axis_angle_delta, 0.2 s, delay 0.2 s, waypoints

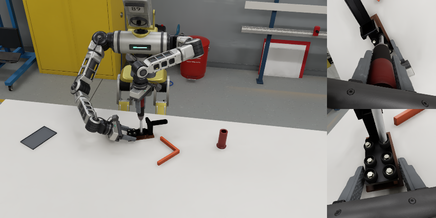R 483 -13 16, -23 85 -46, 96 26 0, 58. L 485 33 183, 0 0 -100, 90 -44 0, 33. Base. Camera 1684 150 1055, -81 -1 -59, -3 100 2

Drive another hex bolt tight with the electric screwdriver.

right position: 0.0 -0.1 -0.1; rotation: -0.25 -0.96 -0.13 0.3; gripper: 4.5
left position: 0.0 0.0 0.4; rotation: 0.01 -0.02 1.00 10.8; gripper: 1.0
base: 0.0 0.0 0.0
